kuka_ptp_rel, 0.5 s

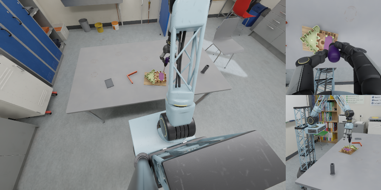R joints 5 30 -20 107 13 44 68, 652 -231 225, 1 -3 -100, -17 -99 2, 27, tips 0 -25 175, 30 10 177, 0 25 177, -30 95 176. Torso joints 503. Base. Camera 3 186 877, 47 -13 -88, -26 -96 0

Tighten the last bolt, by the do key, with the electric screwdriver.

PTP_REL {A1 0.27, A2 0.67, A3 0.17, A4 -0.50, A5 0.22, A6 -0.15, A7 -0.19}
GRIP(11.8)
